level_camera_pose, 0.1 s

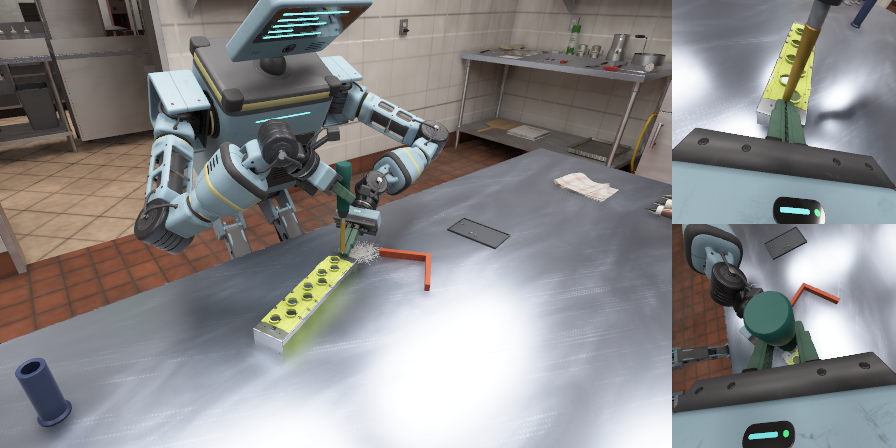R 19 387 814, 62 69 37, 51 0 -86, 29. L 21 545 824, -35 46 -81, -92 0 40, 2. Base. Camera 601, 0 49 87, 100 0 0
R505597453562569537551500414029 L505636456465546419408500540002 B500500500

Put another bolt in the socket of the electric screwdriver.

R505597454562569537551500414000 L505637456465546419408500540016
